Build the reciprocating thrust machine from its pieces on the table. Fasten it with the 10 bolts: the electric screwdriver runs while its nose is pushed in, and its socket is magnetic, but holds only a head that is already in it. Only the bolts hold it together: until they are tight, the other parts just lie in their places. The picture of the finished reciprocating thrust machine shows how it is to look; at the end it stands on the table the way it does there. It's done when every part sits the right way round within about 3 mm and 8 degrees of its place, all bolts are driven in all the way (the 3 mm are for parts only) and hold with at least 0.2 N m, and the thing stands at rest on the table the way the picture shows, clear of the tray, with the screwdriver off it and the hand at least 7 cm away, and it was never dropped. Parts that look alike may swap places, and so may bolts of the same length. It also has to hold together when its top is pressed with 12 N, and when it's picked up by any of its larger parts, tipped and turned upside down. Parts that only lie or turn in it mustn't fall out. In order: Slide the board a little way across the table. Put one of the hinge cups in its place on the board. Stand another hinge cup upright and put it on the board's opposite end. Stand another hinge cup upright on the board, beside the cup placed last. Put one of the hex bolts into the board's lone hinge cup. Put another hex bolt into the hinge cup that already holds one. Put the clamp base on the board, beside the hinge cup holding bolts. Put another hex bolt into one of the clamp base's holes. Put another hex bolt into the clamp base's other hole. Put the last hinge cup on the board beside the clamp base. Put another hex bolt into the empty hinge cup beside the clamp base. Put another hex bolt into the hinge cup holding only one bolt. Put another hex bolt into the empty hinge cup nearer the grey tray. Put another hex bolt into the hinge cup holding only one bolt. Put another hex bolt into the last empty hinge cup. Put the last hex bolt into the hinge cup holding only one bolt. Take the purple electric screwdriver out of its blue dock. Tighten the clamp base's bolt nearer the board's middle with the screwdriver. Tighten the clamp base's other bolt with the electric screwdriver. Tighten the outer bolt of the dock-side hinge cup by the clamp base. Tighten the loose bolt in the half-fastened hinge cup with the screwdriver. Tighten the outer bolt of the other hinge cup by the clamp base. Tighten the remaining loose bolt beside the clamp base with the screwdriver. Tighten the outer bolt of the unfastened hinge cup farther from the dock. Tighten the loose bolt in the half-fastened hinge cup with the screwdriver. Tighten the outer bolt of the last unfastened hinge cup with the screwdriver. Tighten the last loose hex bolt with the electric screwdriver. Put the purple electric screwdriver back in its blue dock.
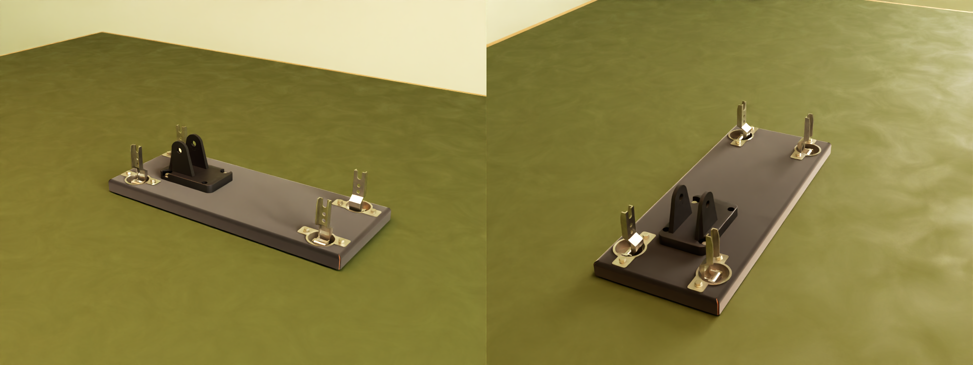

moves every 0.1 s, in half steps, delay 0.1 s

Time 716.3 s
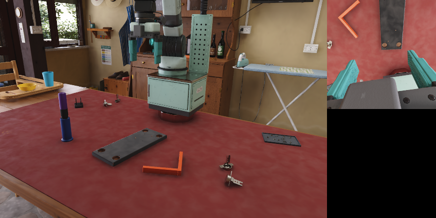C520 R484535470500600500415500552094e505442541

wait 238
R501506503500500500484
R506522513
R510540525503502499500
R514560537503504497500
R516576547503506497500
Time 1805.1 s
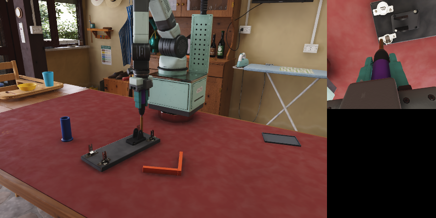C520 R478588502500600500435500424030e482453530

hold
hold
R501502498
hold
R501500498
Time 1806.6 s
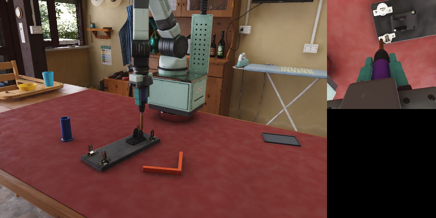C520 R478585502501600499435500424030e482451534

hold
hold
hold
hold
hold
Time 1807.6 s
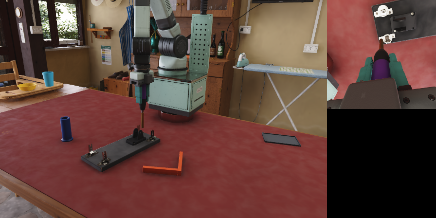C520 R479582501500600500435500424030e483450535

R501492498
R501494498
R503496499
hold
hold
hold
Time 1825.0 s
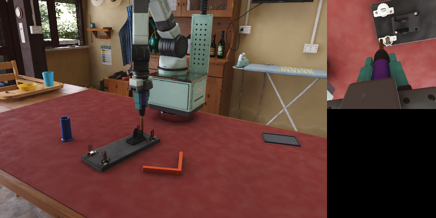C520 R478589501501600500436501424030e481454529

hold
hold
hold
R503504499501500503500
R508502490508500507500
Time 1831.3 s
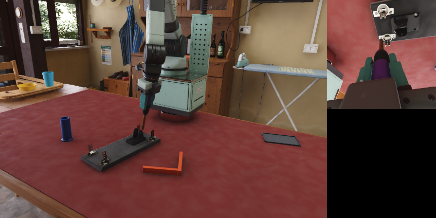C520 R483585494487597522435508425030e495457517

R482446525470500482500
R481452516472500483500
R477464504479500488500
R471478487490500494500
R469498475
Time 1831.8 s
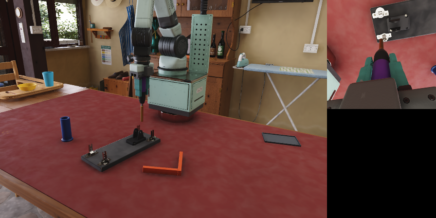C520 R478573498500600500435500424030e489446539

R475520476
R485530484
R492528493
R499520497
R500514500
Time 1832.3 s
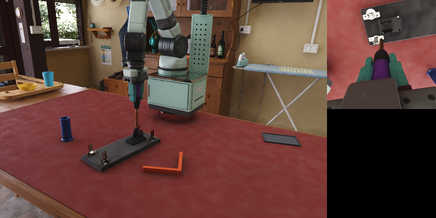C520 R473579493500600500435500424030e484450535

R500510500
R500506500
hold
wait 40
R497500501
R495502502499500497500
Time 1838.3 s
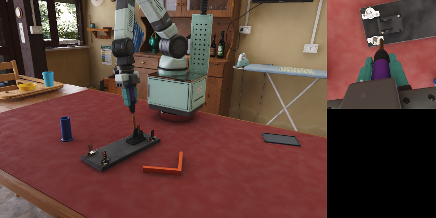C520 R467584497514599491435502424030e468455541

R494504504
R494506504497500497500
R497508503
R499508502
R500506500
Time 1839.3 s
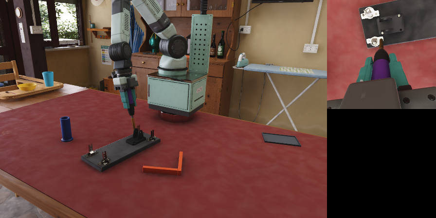C520 R466588498517598488435502424030e462458543

R497502501
R497502501
R497500501
R497500501
hold
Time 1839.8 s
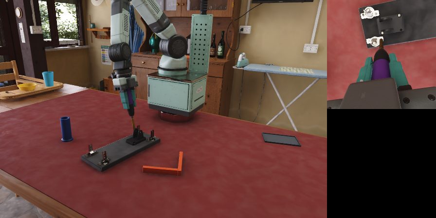C520 R466588498518598488435502424030e461459543

R500502500
hold
R503500499
R506500496501500503500
R508500495503500503500
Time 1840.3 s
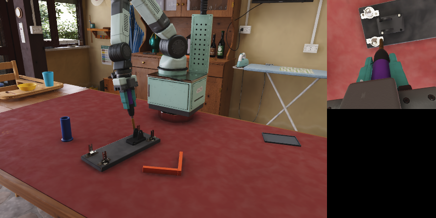C520 R466588498517598488435502424030e461459543

R510500495503500503500
R510498495504500506500
R510498495504500506500
R509498493504500506500
R508500495505500504500
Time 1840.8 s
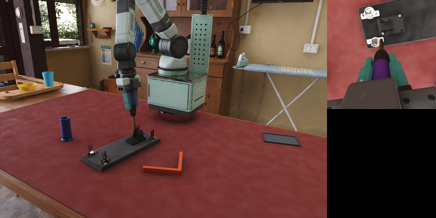C520 R468588497512599492435501424030e468457537

R509498493504500506500
R508498495504500506500
R508498495504500506500
R508498495504500506500
R508498495506500507500
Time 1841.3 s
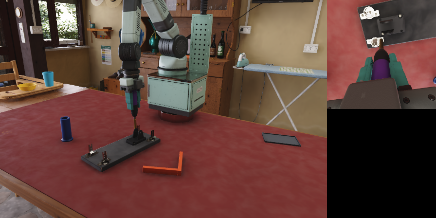C520 R470588495505600496435501424030e475455532

R508500495506500507500
R506500496504500506500
hold
R500500500
hold
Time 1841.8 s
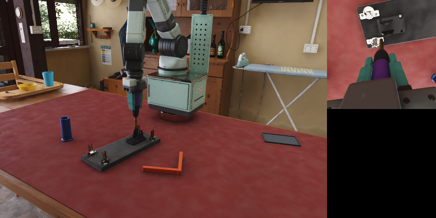C520 R472588494501600500435500424030e481455527

hold
hold
hold
hold
hold
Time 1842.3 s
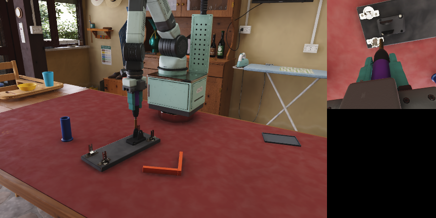C520 R472588494501600500435500424030e481455527

hold
hold
hold
hold
hold
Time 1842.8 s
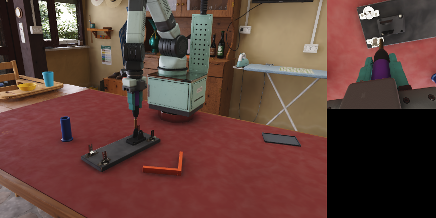C520 R472588494501600500435500424030e481455527

hold
hold
hold
hold
hold
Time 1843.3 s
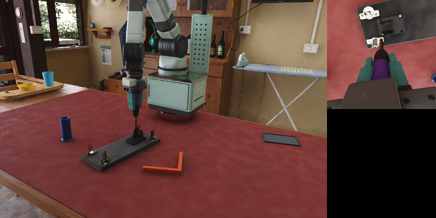C520 R472588494501600500435500424030e481455527

hold
hold
hold
hold
hold
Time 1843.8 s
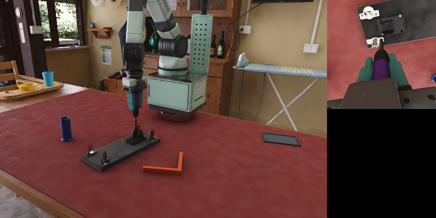C520 R472588494501600500435500424030e481455527

hold
hold
hold
hold
hold
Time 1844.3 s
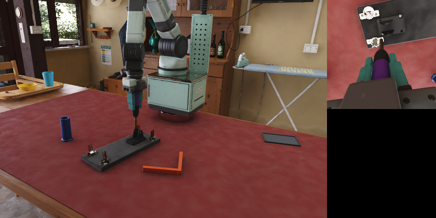C520 R472588494501600500435500424030e481455527

hold
R500502500
R500504500
hold
R500504500
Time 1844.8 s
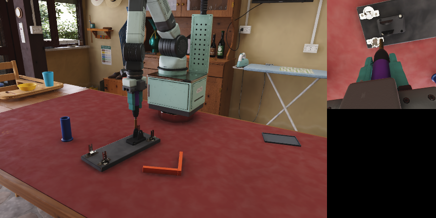C520 R472588494501600500435500424030e481455527

R500504500
R500506500
hold
R500504500
hold
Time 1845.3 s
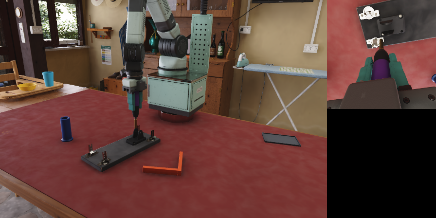C520 R472588494501600500435500424030e480455527

hold
R500506500
hold
hold
hold
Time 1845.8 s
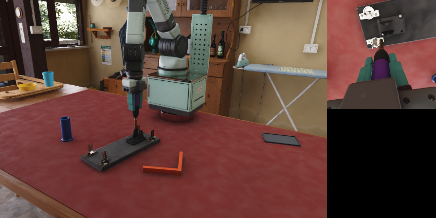C520 R472588494501600500435500424030e480455527

hold
hold
R500506500
hold
hold
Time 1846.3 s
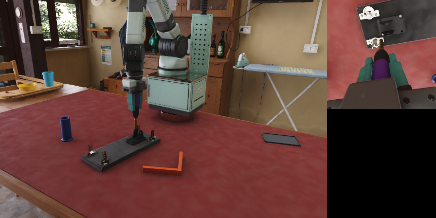C520 R472589494501600500435500424030e480455527

hold
hold
hold
hold
hold
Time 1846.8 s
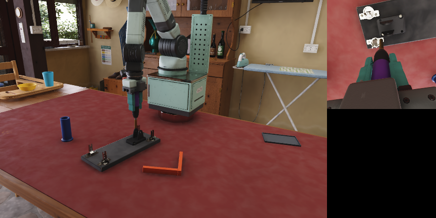C520 R472589494501600500435500424030e480456526

R500506500
hold
hold
hold
hold
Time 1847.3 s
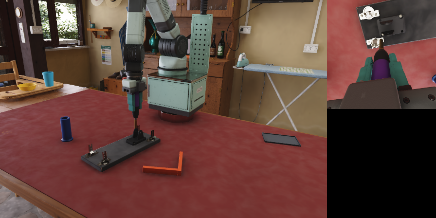C520 R472589494501600500435501424030e480456526

hold
hold
R500506500
hold
R500504500
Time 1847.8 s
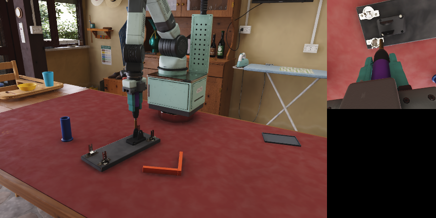C520 R472589494501600500435501424030e480456526

hold
hold
R500506500
hold
hold
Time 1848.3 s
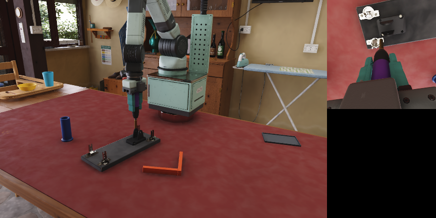C520 R472589494501600500435501424030e480456526

hold
hold
hold
hold
hold
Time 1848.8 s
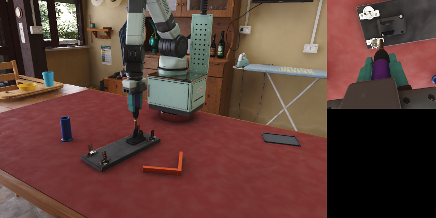C520 R472589494501600500435500424030e480456526

hold
Re486506503
hold
hold
hold
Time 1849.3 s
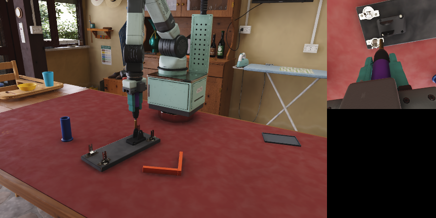C520 R472589494501600500435500424030e478456527

hold
R497504501500500500500
R491502501499500491500
R480502501501500481500
R471504502499500474500
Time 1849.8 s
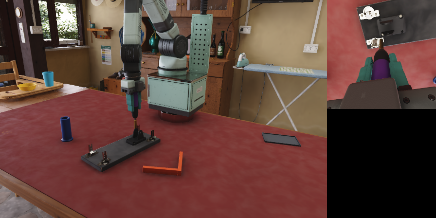C520 R470589494508600500435505424030e471458531

R469504503498500471500
R467506502496500471500
R469506503498500471500
R473506503499500476500
R480502501498500482500
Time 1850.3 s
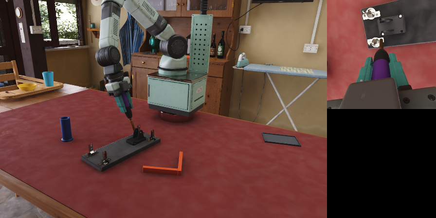C520 R462590495532595499439520424030e453467541

R489496500
R496492500
R503484499500500506500
R504478500500500511500
R504484500
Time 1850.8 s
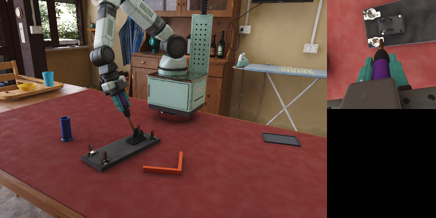C520 R461588495535594498439521423030e449469545

hold
R500498500
hold
hold
R500498500
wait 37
R503494499500500504500
R511482498500500511500
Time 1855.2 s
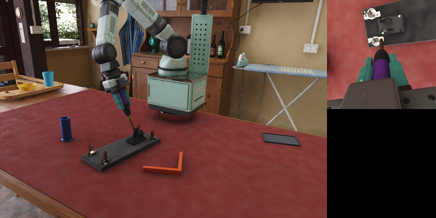C520 R461587495533594498439520423030e452467545

R522466500500500522500
R529452498501500530500
R536446496504500534500
R545448494504500534500
R557460492503500527500
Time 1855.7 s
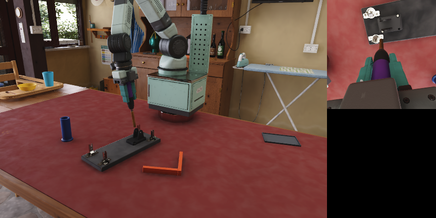C520 R467578494512599500436508424030e470453541

R577478484501500515500
R587492480
R587498480
R568506483501502498500
R545522487
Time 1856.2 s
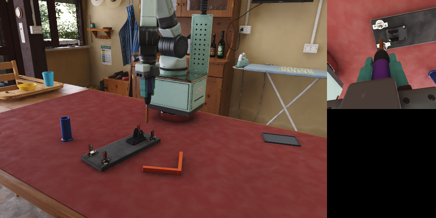C520 R487572490499600501435500424030e490447537

R524532494
R511530498
R504522500
R500514500
R497508501
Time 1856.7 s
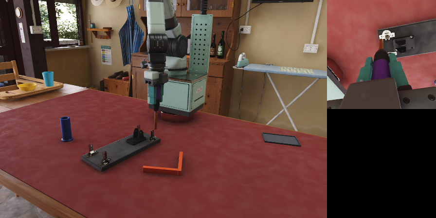C520 R494579488500600501435500424030e491450529

R500504500
R500502500
hold
hold
hold
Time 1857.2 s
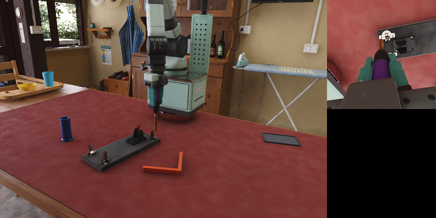C520 R493581489500600501435501424030e490451528

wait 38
R501500496502500501500
R503502493506500502500
R504504491507500503500
R503504493507500505500
R503504493507500505500
R503504493507500503500
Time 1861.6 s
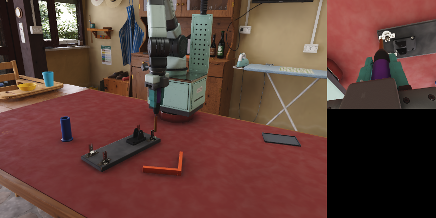C520 R494582487497600506435503424030e491453525

R503504493508500501500
R503504493507500503500
R503504493507498503500
R503504493507498503500
R503504493506500502500
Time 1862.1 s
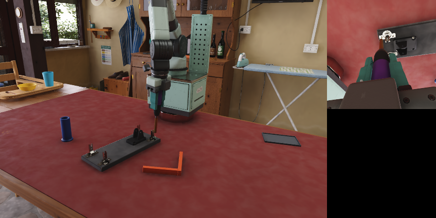C520 R495583485495599513435507424030e492456519

R503504493506500502500
R503506493506500502500
R502508494506500502500
R502508494506500502500
R501508496
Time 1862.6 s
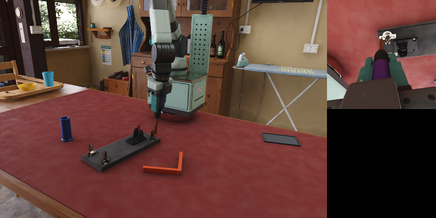C520 R496585483493598518435509425030e493458516

R500508500
R498506499
R500504500
R500504500
R499504502
